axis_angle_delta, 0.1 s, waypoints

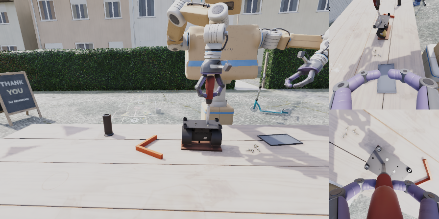R 473 -143 210, 0 -4 -100, 49 -87 3, 24, tips 0 -20 128, 0 20 128. L 370 226 234, 24 -71 -66, -97 -18 -16, 12, tips 0 15 130, 0 -14 130. Base. Camera 1153 -273 366, -96 -6 -28, -6 100 -2

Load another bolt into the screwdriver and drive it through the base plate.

right position: -0.1 0.0 -0.9; rotation: -0.29 0.90 0.32 0.3; gripper: 0.8; thumb: 0.0 1.4 -0.5; index: 0.0 -2.2 -1.0
left position: 0.0 0.0 -0.1; rotation: 0.64 0.58 -0.50 0.3; gripper: 1.1; index: 0.0 0.1 0.1
base: 0.0 0.0 0.0
